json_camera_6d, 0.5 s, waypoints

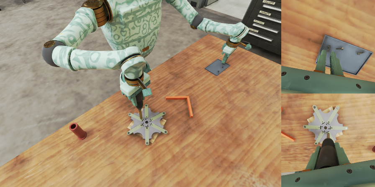R -9 28 620, 10 63 77, -71 59 -39, 35. L 566 -223 982, 7 61 79, -70 59 -40, 12. Base. Camera 712, -7 -61 -79
{"right": {"position": [-0.009, 0.028, 0.620], "rotation": [0.699, 0.505, -0.506, -0.708, 0.589, -0.391], "gripper": 0.035}, "left": {"position": [0.566, -0.223, 0.982], "rotation": [0.706, 0.527, -0.472, -0.704, 0.589, -0.396], "gripper": 0.012}, "base": [0.000, 0.000, 0.000]}

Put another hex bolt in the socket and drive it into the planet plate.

{"right": {"position": [-0.008, 0.032, 0.625], "rotation": [0.703, 0.508, -0.497, -0.705, 0.588, -0.396], "gripper": 0.025}, "left": {"position": [0.567, -0.224, 0.981], "rotation": [0.705, 0.529, -0.472, -0.706, 0.587, -0.396], "gripper": 0.012}, "base": [0.000, 0.001, 0.000]}
